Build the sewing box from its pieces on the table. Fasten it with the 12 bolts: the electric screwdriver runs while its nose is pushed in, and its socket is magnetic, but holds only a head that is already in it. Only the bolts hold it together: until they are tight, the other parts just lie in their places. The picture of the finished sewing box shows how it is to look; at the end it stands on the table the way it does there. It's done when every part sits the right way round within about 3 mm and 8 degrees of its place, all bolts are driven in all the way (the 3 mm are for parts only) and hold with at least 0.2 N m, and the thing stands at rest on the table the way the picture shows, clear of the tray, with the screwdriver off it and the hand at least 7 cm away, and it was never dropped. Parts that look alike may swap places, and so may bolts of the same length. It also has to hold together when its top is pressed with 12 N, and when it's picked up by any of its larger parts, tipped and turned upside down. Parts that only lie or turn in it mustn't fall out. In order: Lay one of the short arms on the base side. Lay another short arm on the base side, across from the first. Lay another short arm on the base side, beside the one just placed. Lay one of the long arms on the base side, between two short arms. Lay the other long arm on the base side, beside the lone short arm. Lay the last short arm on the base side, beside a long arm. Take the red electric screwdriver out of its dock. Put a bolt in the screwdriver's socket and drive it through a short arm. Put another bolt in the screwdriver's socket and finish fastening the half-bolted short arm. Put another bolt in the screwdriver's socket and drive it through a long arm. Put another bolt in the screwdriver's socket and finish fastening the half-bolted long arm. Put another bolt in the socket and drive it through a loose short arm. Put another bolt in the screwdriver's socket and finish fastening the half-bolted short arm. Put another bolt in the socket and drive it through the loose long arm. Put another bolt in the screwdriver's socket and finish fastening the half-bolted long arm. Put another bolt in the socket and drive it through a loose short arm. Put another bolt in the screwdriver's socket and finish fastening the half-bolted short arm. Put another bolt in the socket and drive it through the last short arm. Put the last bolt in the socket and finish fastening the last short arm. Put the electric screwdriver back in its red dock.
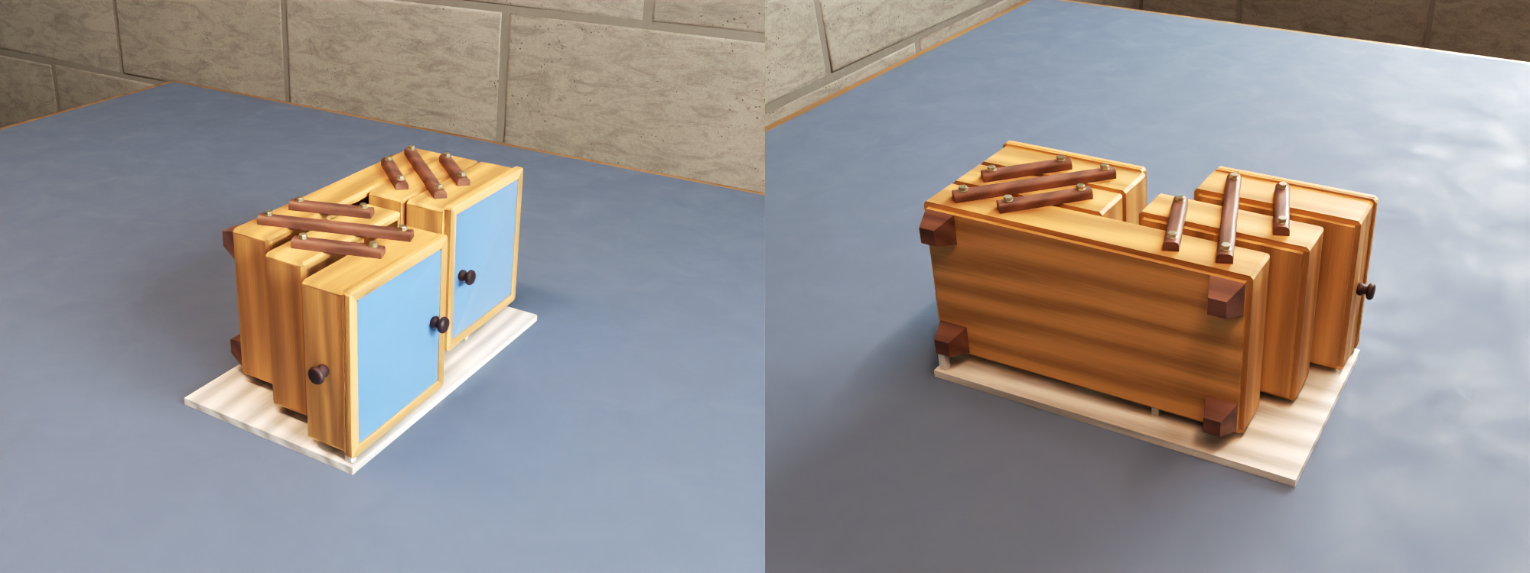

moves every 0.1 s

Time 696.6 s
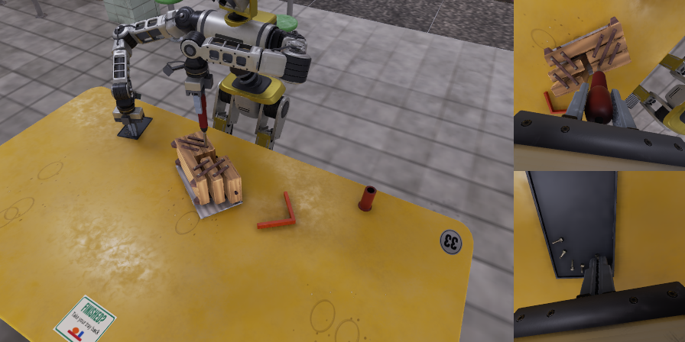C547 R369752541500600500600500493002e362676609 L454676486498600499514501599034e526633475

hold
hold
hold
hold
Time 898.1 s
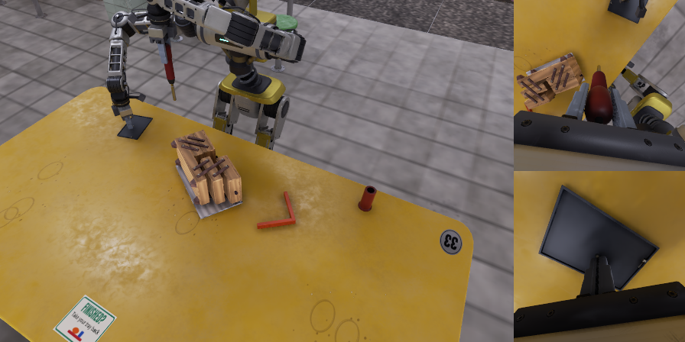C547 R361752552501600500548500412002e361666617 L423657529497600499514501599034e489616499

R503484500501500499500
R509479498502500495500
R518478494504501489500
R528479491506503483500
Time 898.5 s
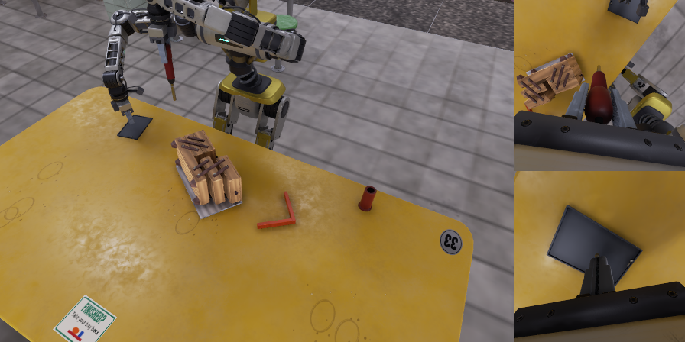C547 R367743550511599504547498412002e361665617 L423657529497600499514501599034e489616499

R537481488508504477500
R543482487509504474500
R544482486509503473500e497508473
R543481486510503473500 Le501497502
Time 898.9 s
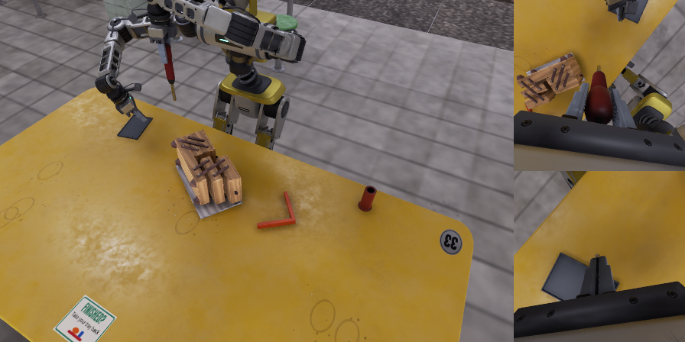C547 R385735545547587515540493409002e360668608 L423657529497600499514501599034e489617499

R543479484511503473500
R543478483511503473500
R542478484511503474500
R541478484512503474500
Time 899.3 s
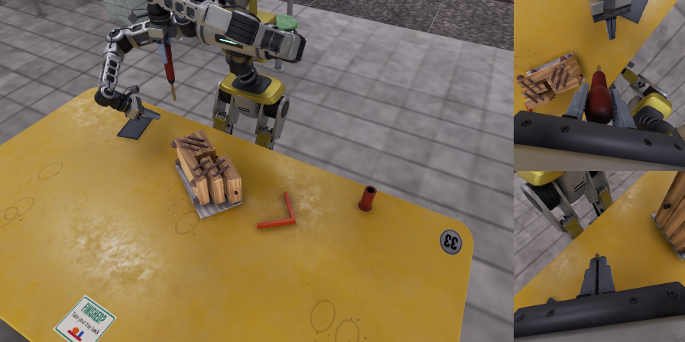C547 R403726538577559524534495406002e360674595 L423657529497600499514501599034e489616499

R541478484512503474500
R539478484511502474500
R535479485510501476500
R529483487509501480500
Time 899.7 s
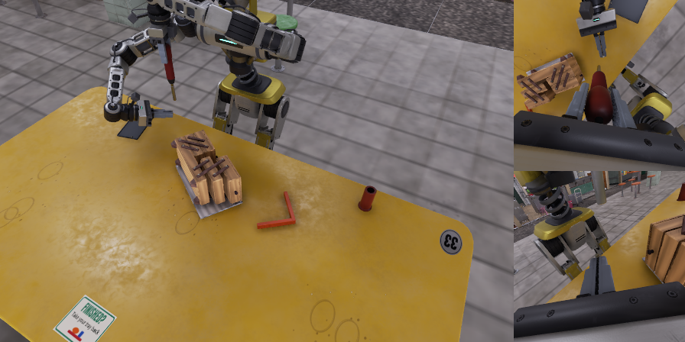C547 R419716531593523529530498405002e364682585 L423657529497600499514501599034e489616499

R521488491507501486500
R512493496504501492500
R505496499
hold
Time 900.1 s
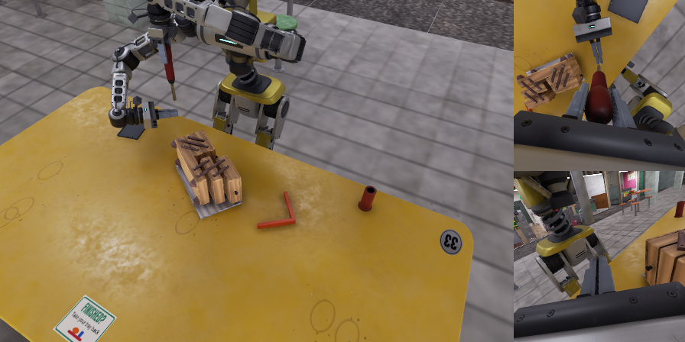C547 R423714529595512529529500404002e367686582 L423657529497600499514501599034e489616499

R500500500500500500500
hold
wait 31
L500500500
L500503501
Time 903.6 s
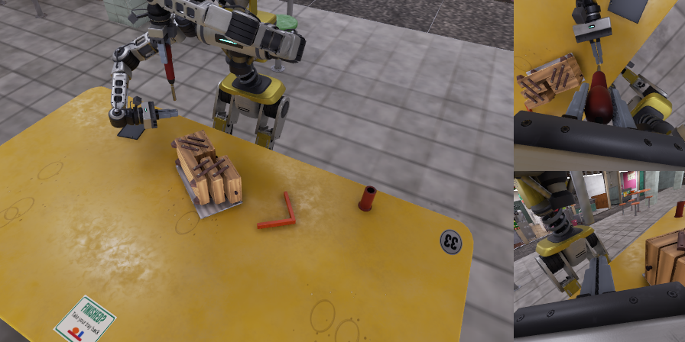C547 R423714529595511529529500404002e367686582 L423657529497600499514501599034e489616499

L500509501
L500515501
L499518501
L499518501
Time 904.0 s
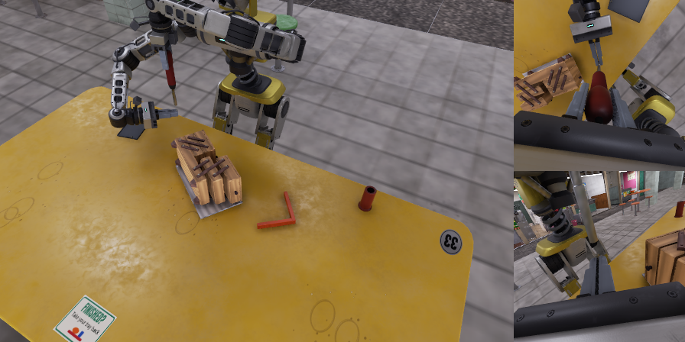C547 R423714529595512529529500404002e367686582 L423664529497600499514501599034e488618497

L499514501
L500510500
L500507500
L500505501
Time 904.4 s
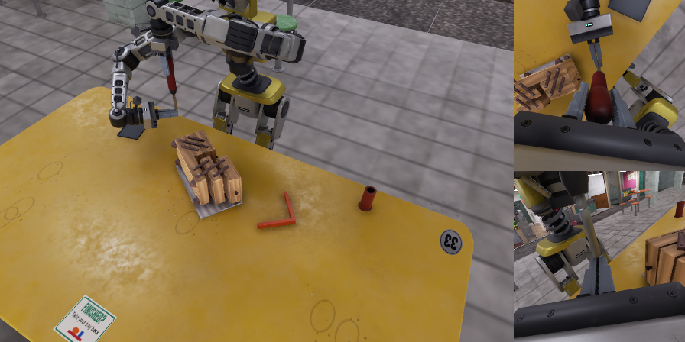C547 R423714529595512529529500404002e367686582 L422668529497600499514501599034e488620496

L500505501
L500507501
L500508501
L500508500
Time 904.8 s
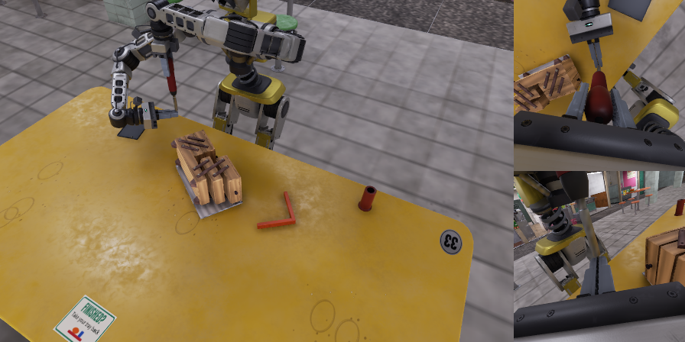C547 R423715529595513529529500404001e367686582 L422670530497600499514501599034e488621496

L500507500
hold
hold
L500502500
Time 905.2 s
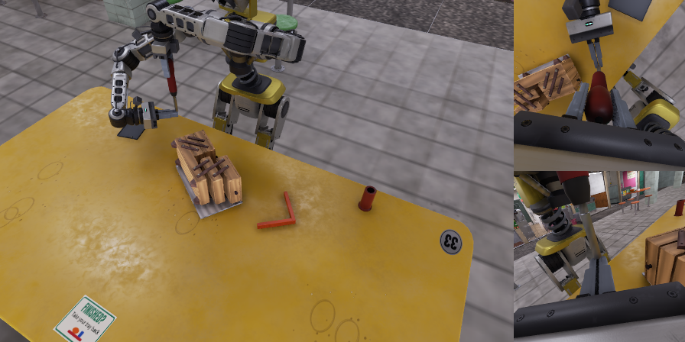C547 R423714529595512529529500404002e367686582 L422671529497600499514501599034e488621496

L500501500
L500500500
L500499500
L500498500
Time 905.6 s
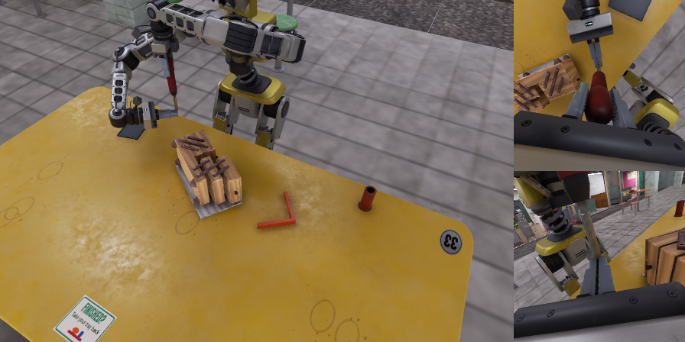C547 R423714529595512529529500404001e367686582 L422670529497600499514501599034e488621496

hold
L500500500
hold
hold
hold
hold
hold
R500499500
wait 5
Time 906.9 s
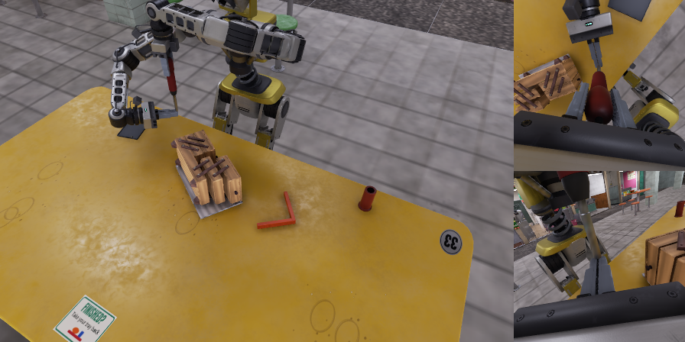C547 R423714529595512529529500404001e367686582 L422669529497600499514501599034e488621496

hold
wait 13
R500500500500500500514
R500500500500500500513
hold
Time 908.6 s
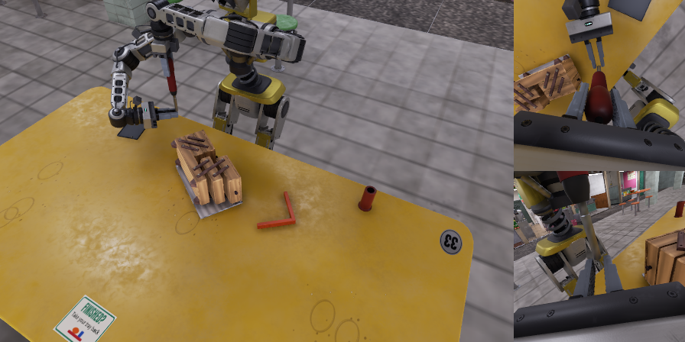C547 R423714529595512529529500404015e367686582 L422670530497600499514501599034e488621496

hold
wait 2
R499500500
R495500498 L500497500
R490501497499500500500 L500495500
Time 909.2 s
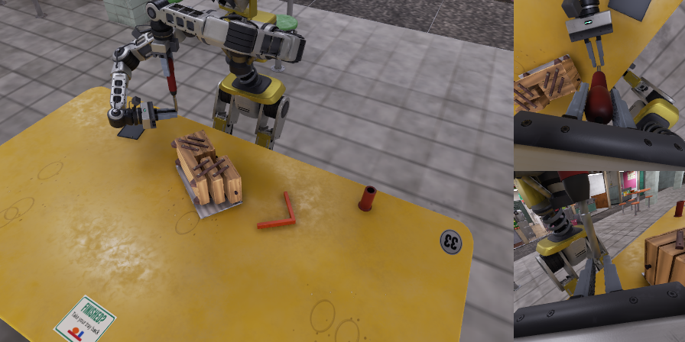C547 R422714528595512529529500404014e367686582 L422669529497600499514501599034e488621496

R483503497496499503500 L500491500
R477506499492498507500 L501489499
R473510501486497511500 L505489494
R472513504482496515500e492485507 L511492486
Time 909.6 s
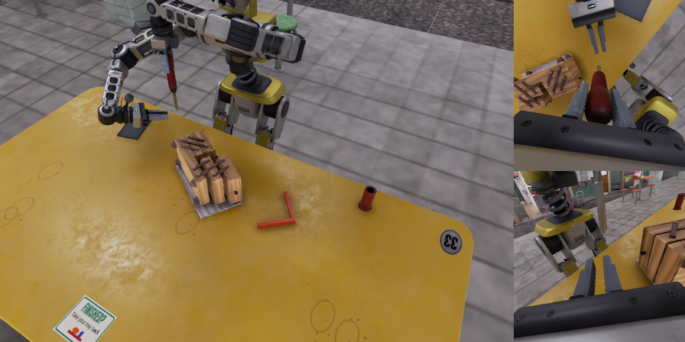C547 R411717528592527529533489406014e366683581 L424666528497600499514501599034e489620496

R473514506479494518500 L519495477
R472515506478493519500 L524498471
R471515506478491519500 L527500468
R470515507478490520500 L527501467
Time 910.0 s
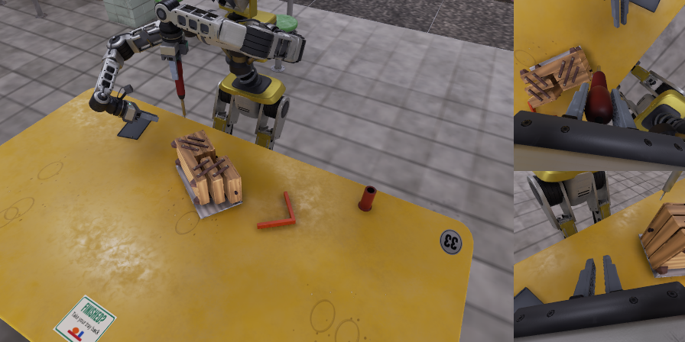C547 R399724531576560525549472417014e362677587 L434665515497600499514501599034e500620488

R469514508479488521500 L528501467
R468513508481487521500 L529501467
R468513507482486521500 L528501466
R468512506483485522511 L525502469
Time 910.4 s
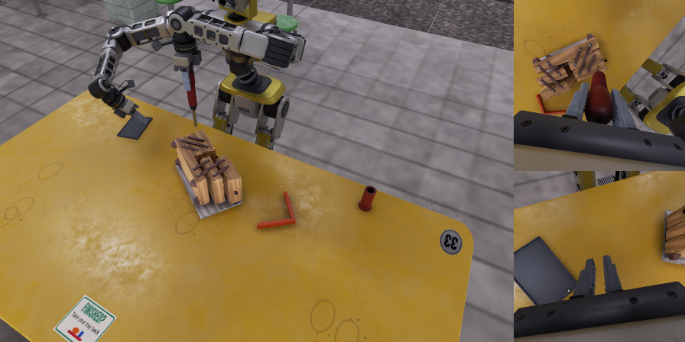C547 R385730534549586516573470438014e360672596 L446666501497600499514501599034e514624481

R468511506485484522500 L520503475e524505493
R469511507487484522500 L515504481
R469512507488484522500 L509504489
R472512506490485521500 L504503495
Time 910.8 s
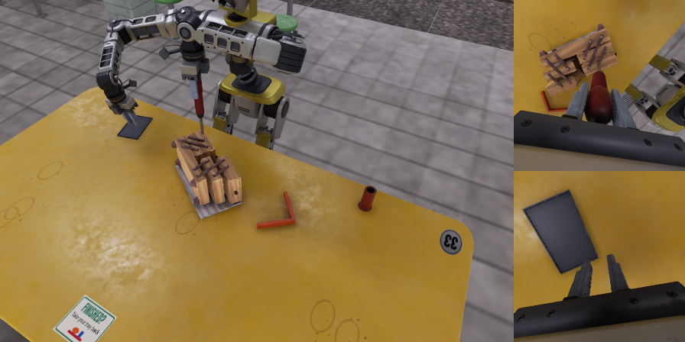C547 R372734537516599506592487463025e359669604 L452668494497600499514501599034e522626478

R477513505493487517500
R484513503495491512500
R492511502497495506500
R497507501
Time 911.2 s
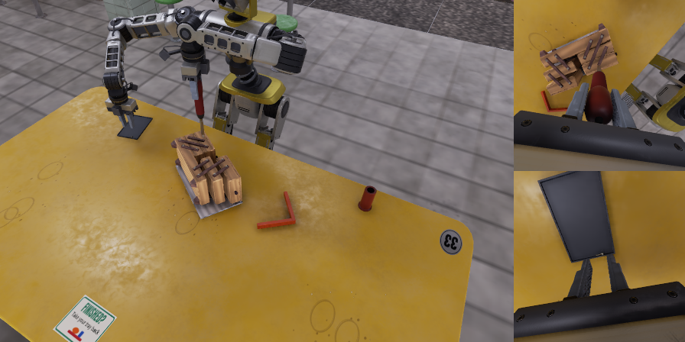C547 R366739538501600500597499474025e360668608 L452669494497600499514501599034e522626478

R499504500500500501500
hold
R500500500
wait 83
R500501500
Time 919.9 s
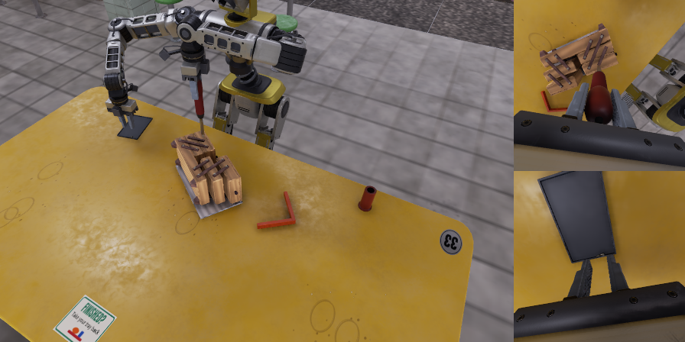C547 R366740538500600500597500474025e360668608 L452668494497600499514501599034e522626478

R500504500 L500500500
R500510500 L499502500
R500516500e500501497 L498504500
R500519500 L498504501
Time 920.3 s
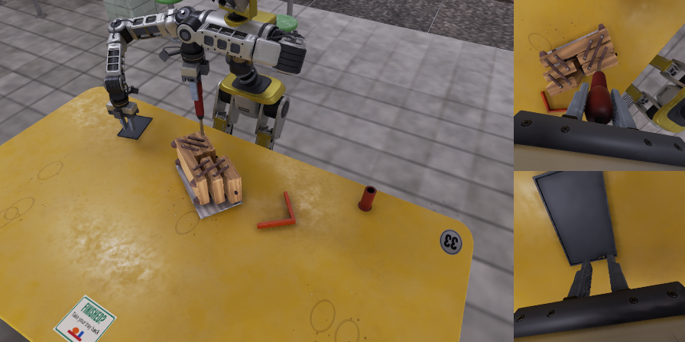C547 R366744538500600501597500474025e360669607 L451670494497600499514501599034e522627478

R500519499 L498504501
R500517500 L498503500
R500512501 L499502500
R500508501 L500502500
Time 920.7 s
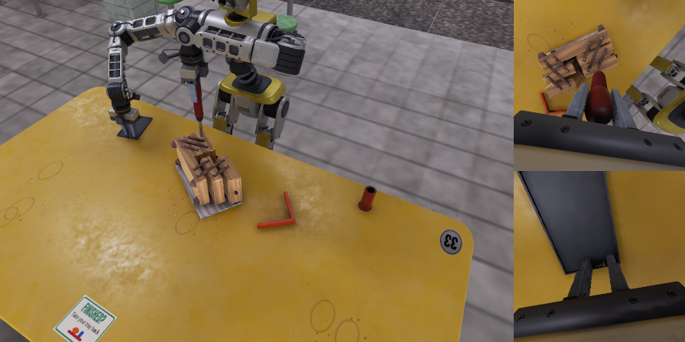C547 R366751538500600500597500474025e360671606 L450671494497600499514501599034e521627478

R500505501 L501502500
R500503500 L501502500
R499501499 L500501500
R499501499 L500501500
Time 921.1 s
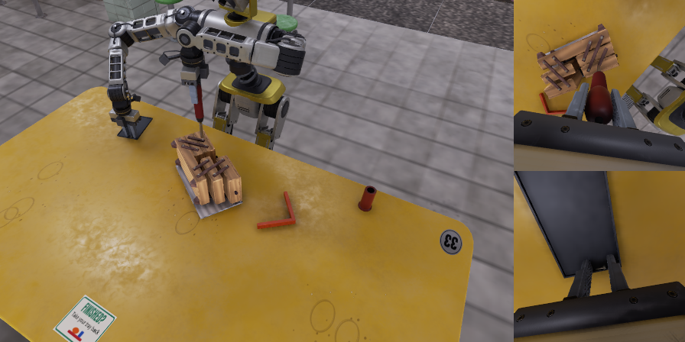C547 R366752538500600500597500474025e360672605 L451673494497600499514501599034e522628477

R500501498 L500501500
L500501500
hold
R500500499 L500500500
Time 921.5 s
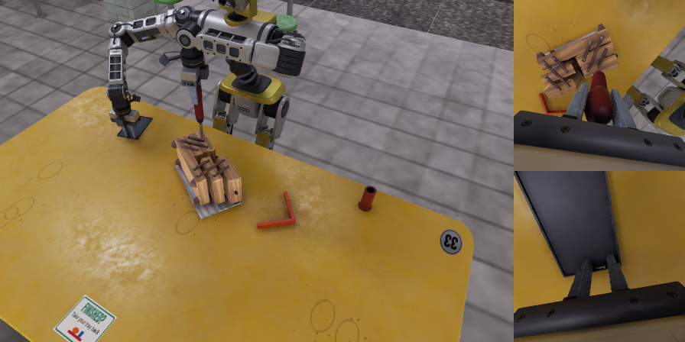C547 R366752538500600501597500474025e360672605 L451673494497600499514501599034e522628477

R500500499499500500489
L500500500
hold
R499500499500500500500
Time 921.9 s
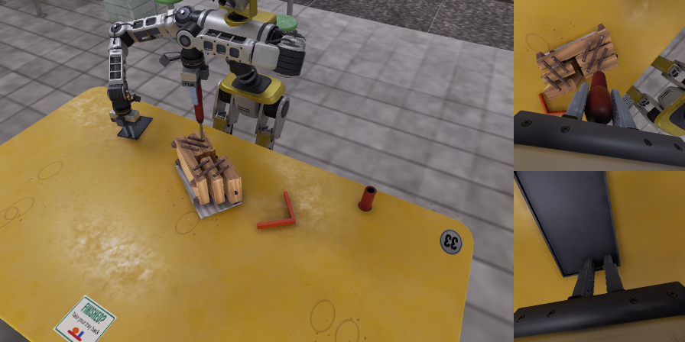C547 R366752538500600500597500474016e360672605 L451674494497600499514501599034e522628477

hold
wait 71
R499500500 L500500500
L500501500
R499500502 L500503500
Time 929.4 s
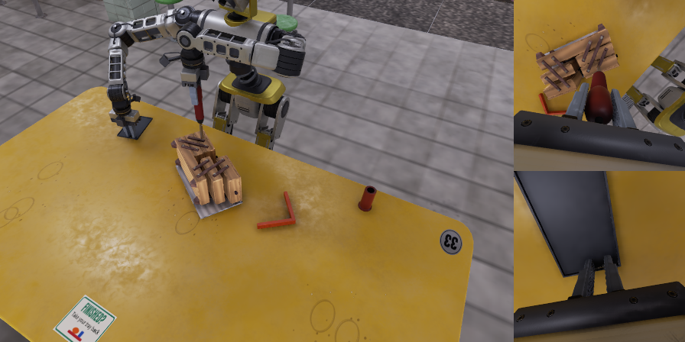C547 R366752538500600500597500474016e360672605 L451674494497600499514501599034e522629477

R500499504 L500505500
R500499507 L500506500
R500500509 L500508500
R500500510 L500507500
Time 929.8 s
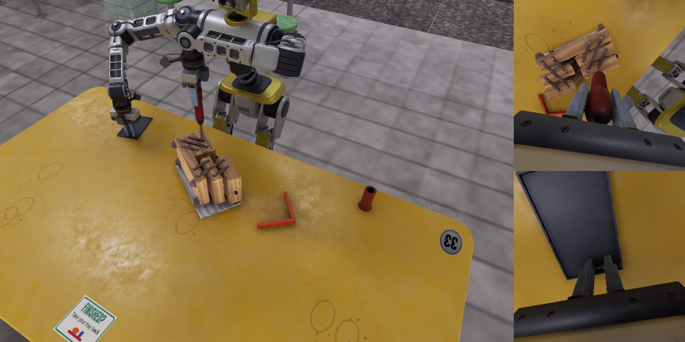C547 R366752540500600500597500474016e360671608 L451675494497600499514501599034e522629477

R501500511 L500506500
R501500510
R501500510 L500506500
R501501508
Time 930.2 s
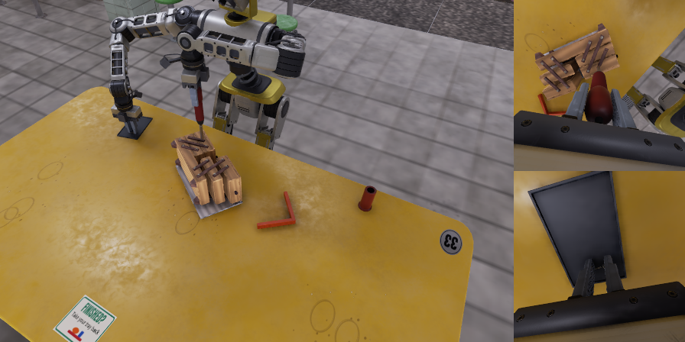C547 R366752545500600500597500474016e361669611 L451675494497600499514501599034e522629477

R500501506 L500506500
R499501503
R500501501
R500501500500500500504 L500506500
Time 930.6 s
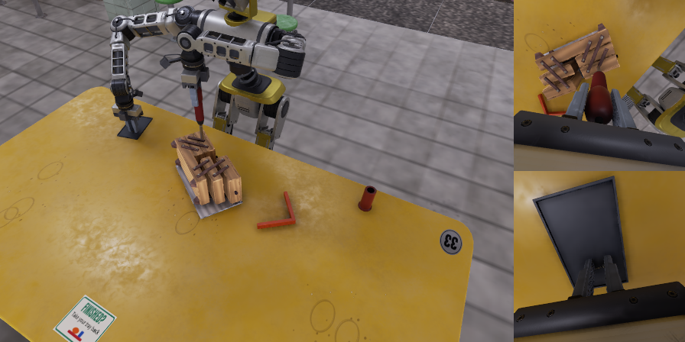C547 R366752547500600500597500474016e361669613 L451675494497600499514501599034e522629477

R500500500
hold
hold
hold
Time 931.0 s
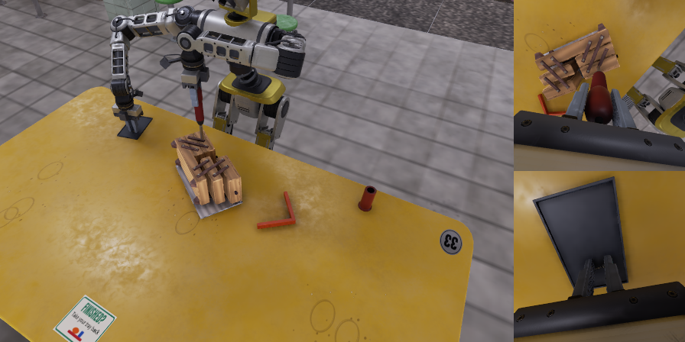C547 R366752547500600500597500474016e361669613 L451676494497600499514501599034e522629477

hold
hold
hold
hold
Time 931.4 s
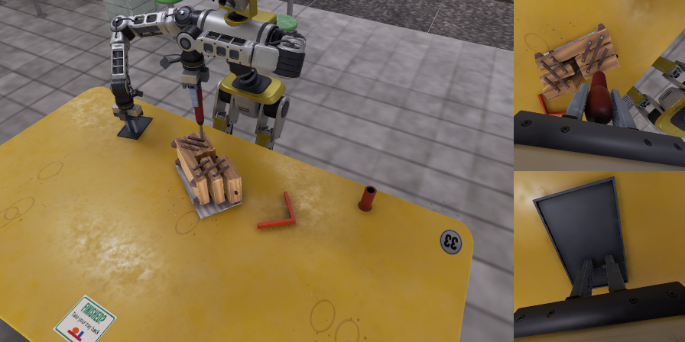C547 R366752547500600500597500474020e361669613 L450676494497600499514501599034e522629477

L500506500
hold
R500498499 L500506500
R500495499
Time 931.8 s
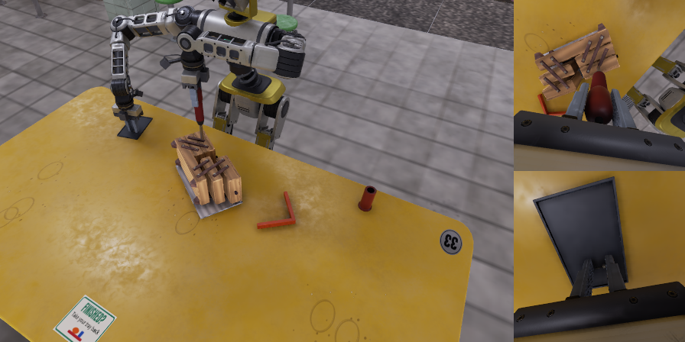C547 R366752547500600500597500474020e361669613 L450676494497600499514501599034e522630477

R500491499
R500488500501504500500 L500506500
R500486500500509500500
R499487500500516500500
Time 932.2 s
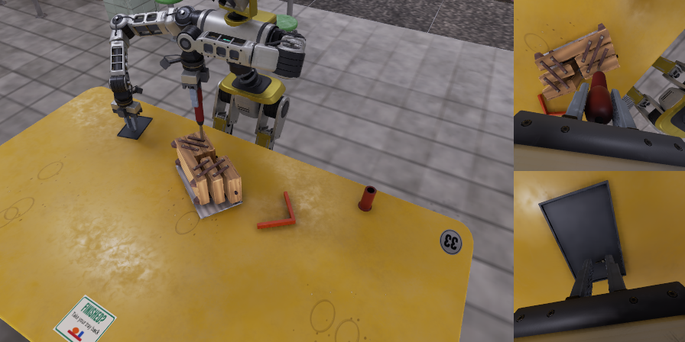C547 R366747547500600500595500468020e361667614 L450676494497600499514501599034e522630477

R499490499500522500500 L500506500
R499492499500526500500
R499493499500528500500
R499494499500528500500 L500506500
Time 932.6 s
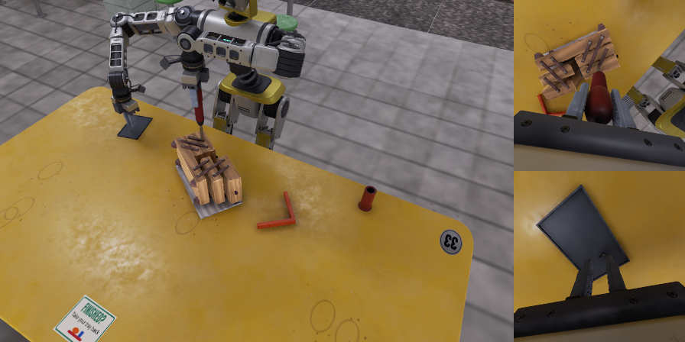C547 R366743546500600500577500436020e361666615 L450676494497600499514501599034e522630477

R499494500500528500500
R499494500500529499500 L500506500
R499493499500529499500
R499494498500529500487 L501507500
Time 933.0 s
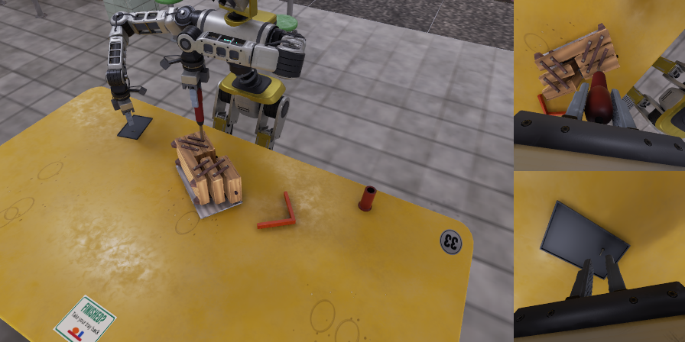C547 R366740546500600500544499410020e361666616 L450676494497600499514501599034e522630477

R498494498500528500500
R498495499500528500500 L500507500
R498495499500528500500
R499498499501524500500
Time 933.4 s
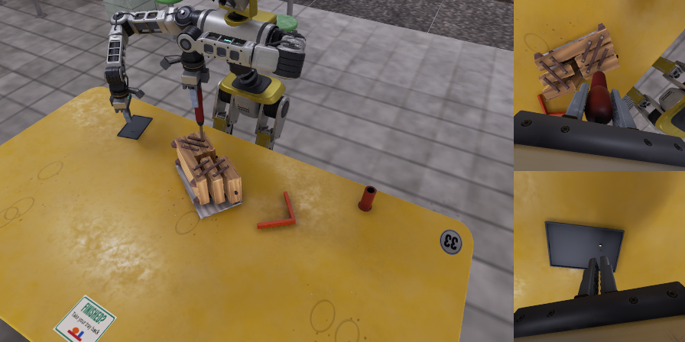C547 R365738546500600499503499400005e361665616 L450676494497600499514501599034e522630477

R500503499501519500500 L500507500
R500506499500513500500
R499507499
R499505500500502500500
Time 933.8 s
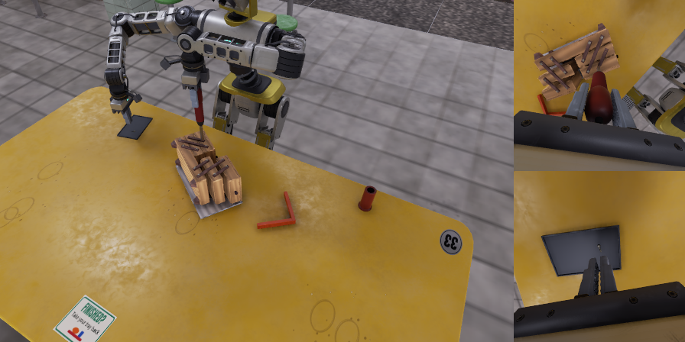C547 R365740546500600500483500401005e361666615 L450677494497600499514501599034e522630477

hold
hold
hold
hold
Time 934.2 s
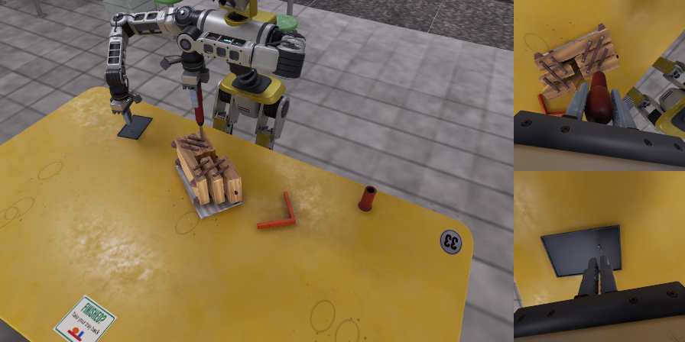C547 R365740546500600500483500401005e361666615 L450677494497600499514501599034e522630477

hold
hold
hold
hold
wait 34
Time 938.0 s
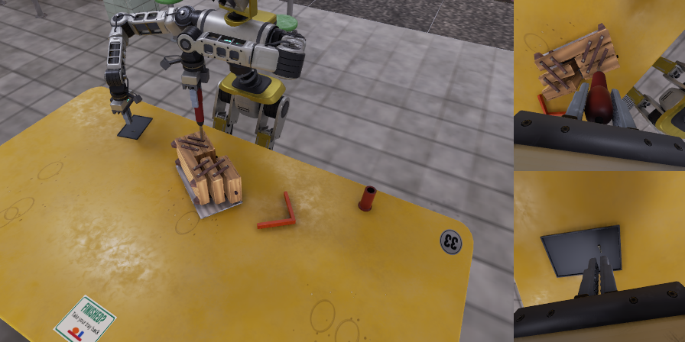C547 R365740546500600500483500401005e361666615 L450677494497600499514501599034e522630477

hold
hold
hold
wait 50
R500503499 L500506500
